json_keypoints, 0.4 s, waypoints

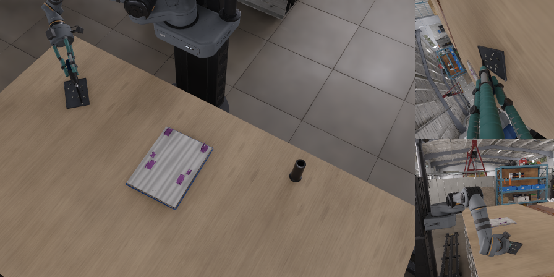R 451 -298 63, 56 74 -38, 12 -53 -84, 30. Base. Camera 1207 813 1475, -46 -27 -84, -52 85 2
{"arm": {"points": [383.7, -386.2, 109.0, 447.6, -284.5, 84.3, 453.5, -311.0, 41.9]}, "base": [0.0, 0.0, 0.000]}

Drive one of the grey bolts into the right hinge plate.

{"arm": {"points": [378.2, -393.2, 130.6, 443.4, -297.0, 97.3, 446.9, -312.6, 72.2]}, "base": [0.0, 0.2, 0.000]}
